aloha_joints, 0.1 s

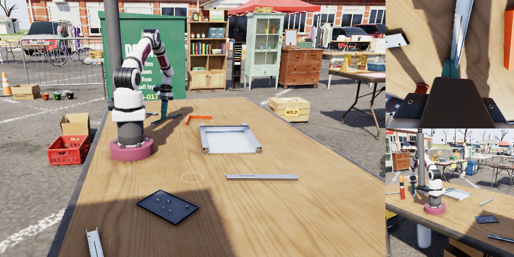R joints -67 56 79 -12 64 4, 158 416 16, -13 -13 -98, 68 -73 0, 0. Camera 49 -1078 455, 17 93 -32, 98 -18 0
[-1.170, 0.984, 1.370, -0.216, 1.119, 0.061, 0.00]

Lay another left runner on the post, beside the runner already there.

[-1.168, 0.975, 1.371, -0.220, 1.127, 0.058, 0.00]
